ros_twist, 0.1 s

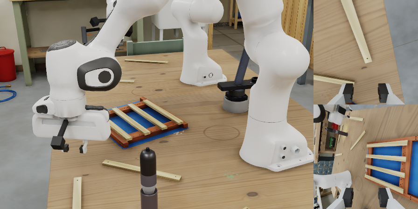R 444 -94 280, 10 78 -61, 31 -61 -73, 36. L 628 386 118, 0 0 -100, 94 -34 0, 36. Camera 587 1299 625, -18 -90 -40, -98 21 -2

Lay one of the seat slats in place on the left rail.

right_twist: {linear: {x: -0.063, y: 0.053, z: -0.078}, angular: {x: 0.79, y: -0.23, z: 0.21}}
right_gripper: {position: 0.036}
left_twist: {linear: {x: -0.004, y: 0.056, z: -0.164}, angular: {x: -0.03, y: 0.05, z: 0.81}}
left_gripper: {position: 0.036}
